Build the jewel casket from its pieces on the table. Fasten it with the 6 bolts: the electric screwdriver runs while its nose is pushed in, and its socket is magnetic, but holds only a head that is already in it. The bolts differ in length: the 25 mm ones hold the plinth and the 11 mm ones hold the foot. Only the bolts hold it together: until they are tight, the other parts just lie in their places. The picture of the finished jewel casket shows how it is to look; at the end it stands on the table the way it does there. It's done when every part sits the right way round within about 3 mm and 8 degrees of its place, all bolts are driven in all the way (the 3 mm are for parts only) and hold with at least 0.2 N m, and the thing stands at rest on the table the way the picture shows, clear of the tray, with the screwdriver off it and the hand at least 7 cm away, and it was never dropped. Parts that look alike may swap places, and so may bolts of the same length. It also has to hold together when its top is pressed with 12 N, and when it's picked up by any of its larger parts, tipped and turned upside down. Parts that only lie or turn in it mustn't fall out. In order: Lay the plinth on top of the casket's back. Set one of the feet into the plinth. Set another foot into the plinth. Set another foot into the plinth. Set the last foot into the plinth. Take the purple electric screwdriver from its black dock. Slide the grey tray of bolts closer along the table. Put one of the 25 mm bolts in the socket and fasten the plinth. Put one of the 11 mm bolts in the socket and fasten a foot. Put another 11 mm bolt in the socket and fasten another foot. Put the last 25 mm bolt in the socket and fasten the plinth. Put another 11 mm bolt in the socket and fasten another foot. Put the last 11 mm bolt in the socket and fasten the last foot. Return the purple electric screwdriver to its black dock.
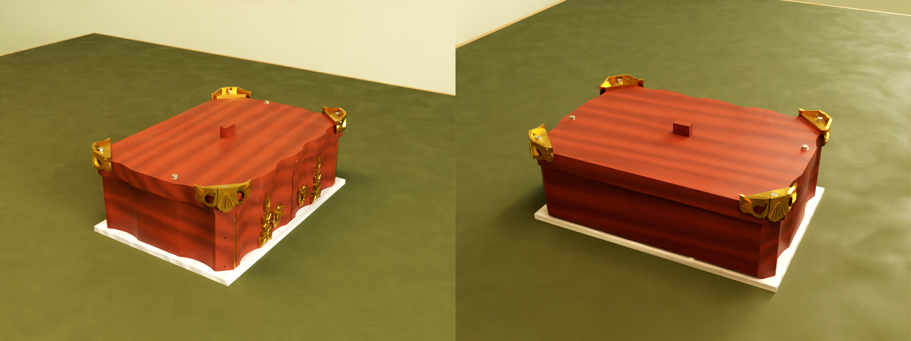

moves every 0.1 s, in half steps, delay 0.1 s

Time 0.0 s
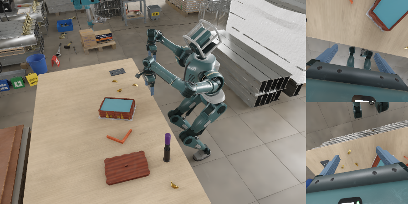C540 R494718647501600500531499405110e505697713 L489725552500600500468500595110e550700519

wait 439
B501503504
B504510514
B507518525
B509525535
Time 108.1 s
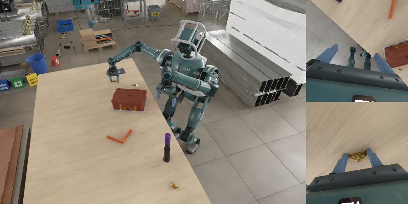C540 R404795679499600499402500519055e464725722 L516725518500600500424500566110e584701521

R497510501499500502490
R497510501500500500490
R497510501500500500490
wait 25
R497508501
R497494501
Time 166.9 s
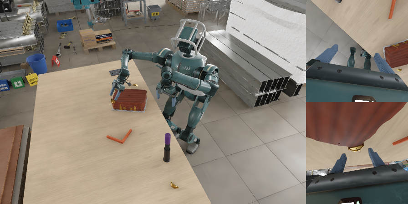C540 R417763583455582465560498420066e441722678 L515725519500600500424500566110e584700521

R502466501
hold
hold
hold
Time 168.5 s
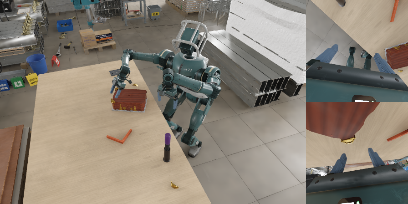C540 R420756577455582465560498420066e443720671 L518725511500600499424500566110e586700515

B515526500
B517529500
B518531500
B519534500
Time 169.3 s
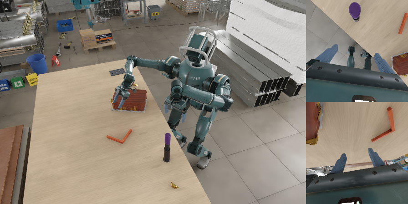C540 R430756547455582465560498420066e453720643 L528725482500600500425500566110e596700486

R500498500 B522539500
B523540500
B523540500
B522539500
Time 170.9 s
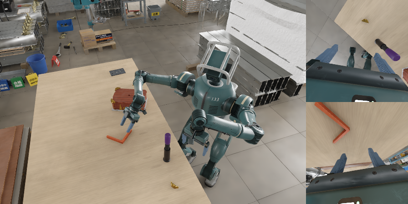C540 R449756491455582465559499420066e473720585 L547725426500600500425500566110e616700428

hold
hold
hold
hold
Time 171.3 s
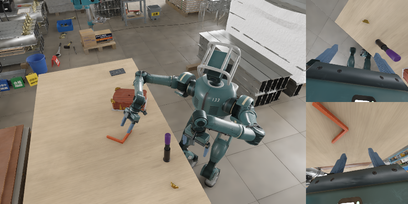C540 R449756490455582465559499420066e474720584 L547725425500600500425500566110e616700427

hold
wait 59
R502500501500500500505
R518494496500504500500 L511486497e510488503
R537486491499510497500 L525470493e522472506
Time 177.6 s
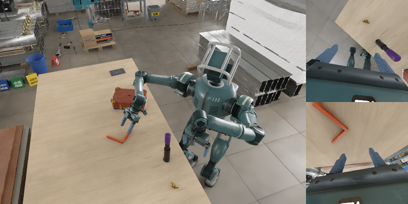C540 R450756490455582466559499419071e474720584 L548725425500600500425500566110e616700427

R565478486499516497497 L544452488e540454511
R585474484499522497500 L558440482e553442516
R597472484500526496500 L573438477e565444519
R599470483499528493500 L583446476e573450521
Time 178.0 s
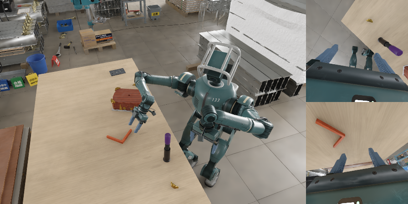C540 R465751487452583471548497412068e473717577 L558714422500600500425500566110e624691429

R601474484499532490500 L591458473e579458522
R604476483501534487500e517460418 L595466474e583466524
R607478485500538484500e529440420 L598476473e583476524
R606480487498540483500e540424429 L598488473e578496517
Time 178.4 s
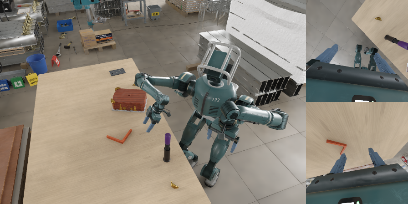C540 R486745484454587482526494404068e476709561 L577705416499600500425500566110e641682434

R610484489498546478500e550416436 L599500471
R611488491498550476500e553426443 L600512469e575524506
R611492494497554473500 L596522469e575528510
R614494498493558471500 L595532471e574532512
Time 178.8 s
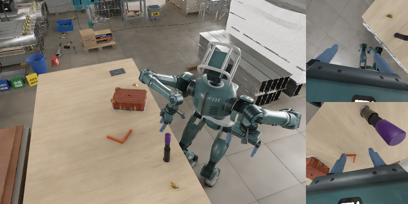C540 R510742481464593495490491401068e485693547 L598706409499600500425500566110e658684436

R606496500491560472500 L588542474
R600500502489564471500 L583552476e567548508
R592506499485564473500 L569554479
R584510497484566475500 L557554484
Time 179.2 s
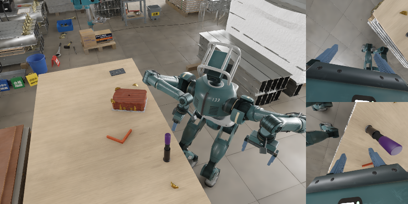C540 R532742481483599501446491416068e492690538 L617716404499600500425500566110e673693438

R574512496482564478500 L544548488
R564516493478564483500 L533538491
R550520485473564487500 L518522496
R541526477471564490500
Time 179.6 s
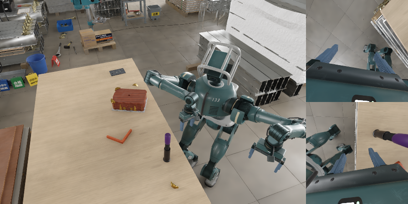C540 R547745480495599491413491452068e494688535 L625725402500600500425500566110e681703438

R528530467468562496500
R518532460466562499500
R506538446463560504500
R492546433458556509500
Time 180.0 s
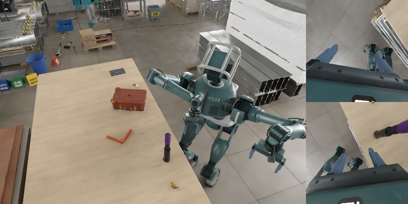C540 R552751473488595471401487498068e499684533 L625725402500600500425500566110e682704438

R479552419457552510500
R470554412456546512500
R464554410461538512500
R459552410464532512500
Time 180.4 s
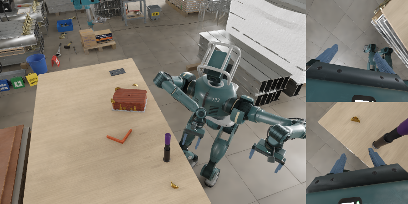C540 R548763456467582453408484537068e510684522 L625725402500600499425500566110e682704438

R455552410465528510500
R454554412466524508500
R453554416468518507500
R452552418471514507500e497592464
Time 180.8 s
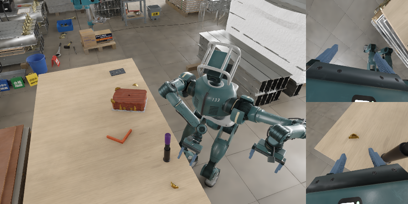C540 R539774437452566442418491557068e517694511 L625725402500600499425500566110e682704438

R455548426475512507500e485604471
R458546437479512504500
R467536449482510504500
R474528460486506504500e506550490
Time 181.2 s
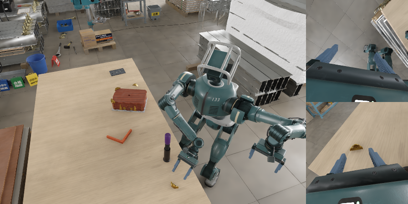C540 R531783423445555437423497564068e517712504 L625725402500600499425500566110e682704438

R483514477492504502500
L500500500
R498500499
hold
hold
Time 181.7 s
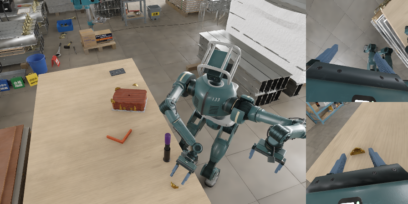C540 R527787418442550436426500567068e518719502 L625725401500600499425500566110e682704438

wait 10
R498506496
R494514490
R490520485
R487520486500502500500
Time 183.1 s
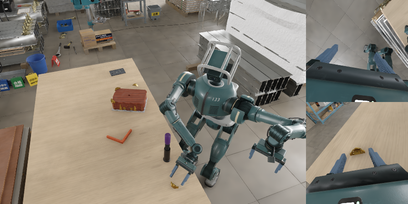C540 R526788417442550436426500567068e518720502 L625725401500600499425500566110e682704438

R489518487
R493516489
R495510493
hold
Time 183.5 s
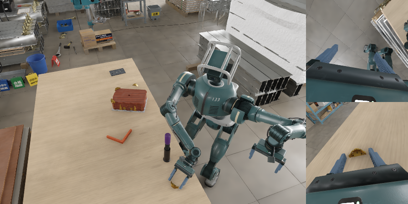C540 R524792414442550436426500568068e519724501 L625725401500600499425500566110e682704438

R498500499
R500500500500500500460
R500500500500500500460
R500500500500500500460
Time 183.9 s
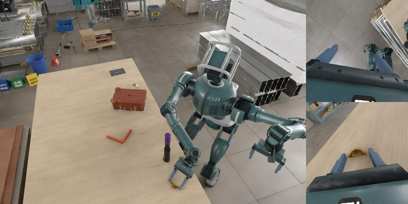C540 R524793414442550436426500568063e519725501 L625725401500600499425500566110e682704438

R500500500500500500460
R500500500500500500490
R500500500500500500490
R500500500500500500490
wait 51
R500498500
R500480500
R505460503501496498500
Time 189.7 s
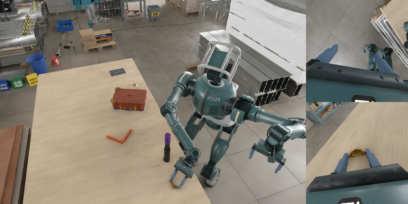C540 R524793414442550436426500568052e519725501 L625725401500600500425500566110e682704438

R531454518512482491500
R561460535522466485500
R575474547530454483500
R573486553536446481500e458448538
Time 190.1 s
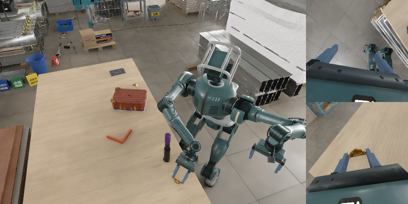C540 R530784417453559434418500558052e514716505 L625725401500600500425500566110e682704438

R567492556539442483500
R557494558542442487500
R547496559543442492500
R537500560543444497500
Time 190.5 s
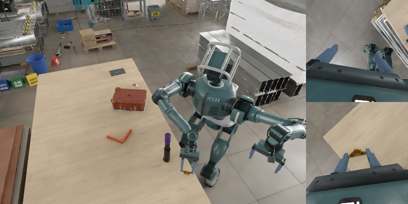C540 R544782429487580441402499521052e506706512 L625725402500600500425500566110e682704438

R528502560543444501500
R520502562544444504500
R513504562543444509500
R504504562542442515500
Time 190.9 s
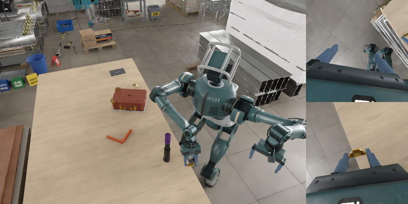C540 R550781441506594467402499480052e503706515 L625725401500600500425500566110e682704438

R497504563540442518500
R489504560538444522500
R480506560534444526500
R472506558532444529500
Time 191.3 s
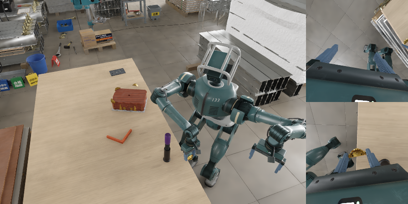C540 R550782454501600497419499441052e505707513 L625725401500600500425500566110e682704438

R463506557528444532500
R457508551524446534500
R446510550519446539500
R439512551517444539500
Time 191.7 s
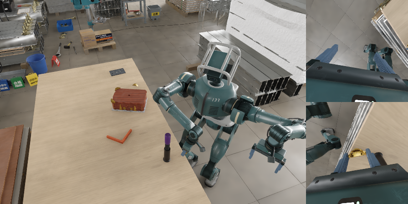C540 R543784466476596513450499414052e509704511 L625725401500600500425500566110e682704438

R438514545512450536500
R436516540509456533500e503478506
R447514529504468525500
R457512524504476518500
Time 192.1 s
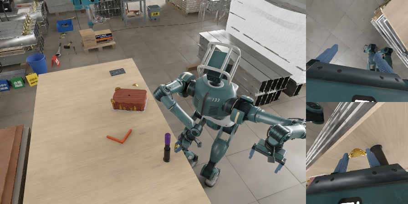C540 R530787476447585507485499401052e510700512 L625725401500600500425500566110e682704438

R474508513501486510500
R491502504
hold
hold
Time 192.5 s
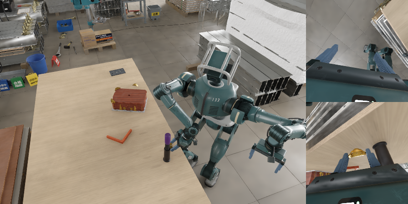C540 R524788479440580501497499400052e509698513 L625725401500600500425500566110e682704438

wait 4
R500502500
R500506500
R500510500
R500512500
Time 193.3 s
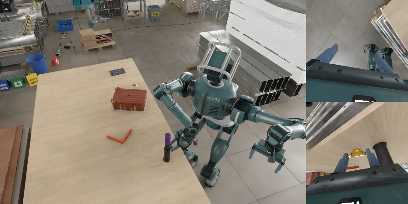C540 R524789479440580501497499400052e509699513 L625725401500600500425500566110e682704438

R500512500
R500512500
R500512500
R500510500
